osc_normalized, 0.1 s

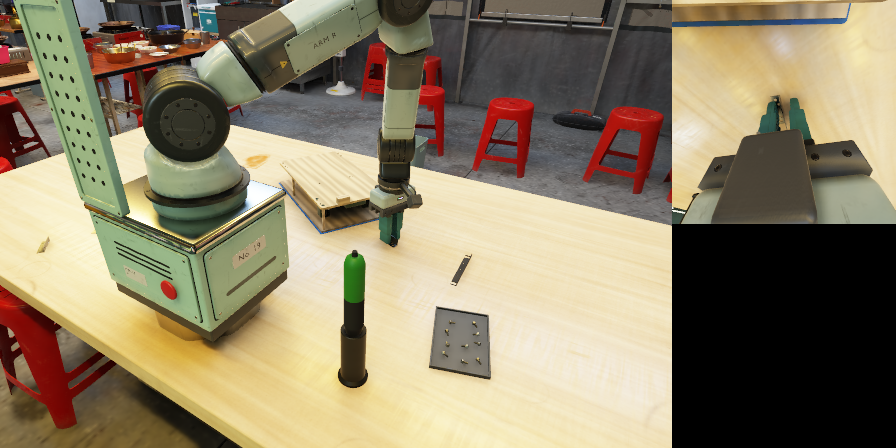R 386 -191 14, 0 0 -100, 92 -39 0, 18. Camera -430 -567 579, 72 46 -51, 54 -84 -1

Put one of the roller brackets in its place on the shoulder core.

[0.002, 0.004, 0.008, 0.000, 0.000, 0.000, 0.61]
